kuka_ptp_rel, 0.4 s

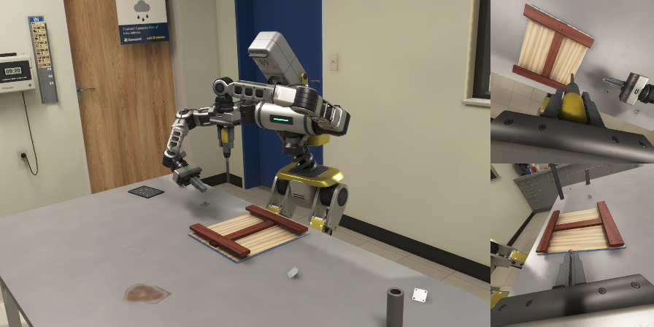R joints 80 63 -102 97 -26 49 -94, 428 -150 878, 0 89 -45, 100 -1 -2, 2. L joints 116 12 -91 81 -66 97 71, 431 -2 1078, 1 -1 -100, 1 -100 1, 34. Torso joints 355. Base. Camera 1685 1253 1529, -70 -65 -29, -67 74 -5

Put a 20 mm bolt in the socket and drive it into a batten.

R: PTP_REL {A1 -8.25, A2 -9.52, A3 7.02, A4 -0.80, A5 11.53, A6 -6.49, A7 -8.31}
R: GRIP(0.0)
L: PTP_REL {A1 0.09, A2 -0.04, A3 0.07, A4 -0.16, A5 0.07, A6 0.14, A7 -0.07}
L: GRIP(24.5)
SET_torso({t1 -1.2})
